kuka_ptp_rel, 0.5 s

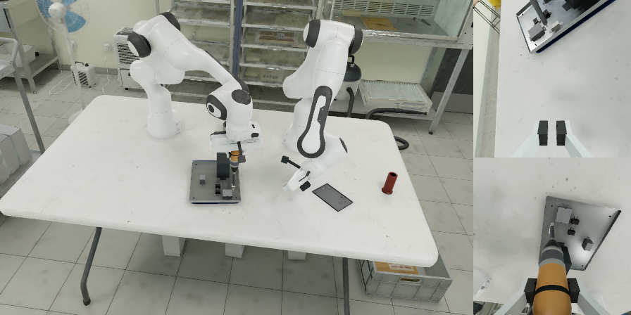R joints 4 29 46 106 -19 63 -142, 478 72 209, -15 -6 -99, 34 -94 1, 35. L joints -24 17 23 145 76 38 -3, 497 290 84, 15 -68 -72, -89 22 -39, 9. Camera 1648 196 1075, -80 -8 -60, -13 99 4

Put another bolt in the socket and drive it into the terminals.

R: GRIP(0.1)
L: PTP_REL {A1 2.65, A2 -0.71, A3 -3.77, A4 -0.38, A5 -21.95, A6 -9.85, A7 -20.43}
L: GRIP(9.8)
